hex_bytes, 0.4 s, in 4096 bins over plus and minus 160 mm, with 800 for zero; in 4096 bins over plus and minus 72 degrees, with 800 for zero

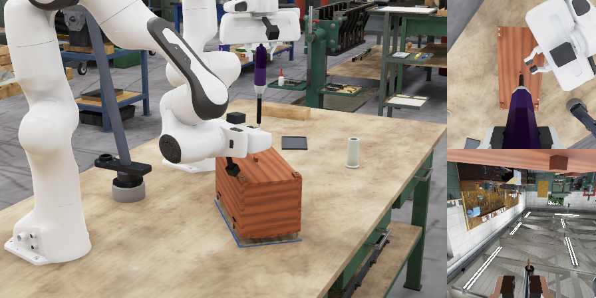R 69 476 1582, 69 7 72, -72 0 69, 12. L 91 290 1605, 2 100 -5, -97 0 -26, 28. Camera 757, 0 32 95, 100 1 0

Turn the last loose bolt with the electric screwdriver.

800800800800800800D99800800800800800800FFB
